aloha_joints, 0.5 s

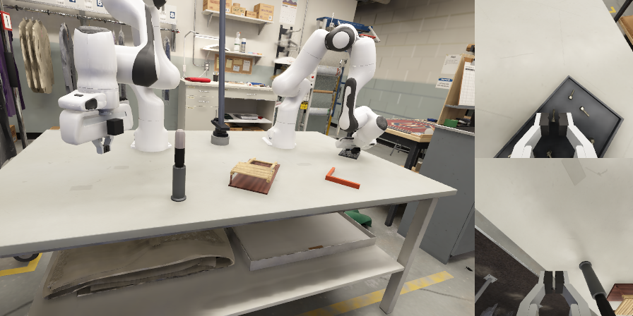R joints -30 12 14 129 -4 39 -66, 577 -506 171, 0 1 -100, -80 60 1, 3. L joints -20 28 -28 143 -35 44 -25, 220 690 27, -70 11 -70, 16 99 0, 11. Camera 1292 -425 406, -87 36 -33, 35 93 10
[-0.342, 0.496, -0.497, 2.490, -0.615, 0.776, -0.440, 0.14, -0.520, 0.216, 0.243, 2.253, -0.076, 0.684, -1.153, 0.03]

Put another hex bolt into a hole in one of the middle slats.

[-0.341, 0.510, -0.494, 2.487, -0.618, 0.765, -0.437, 0.14, -0.518, 0.216, 0.242, 2.253, -0.082, 0.684, -1.149, 0.08]
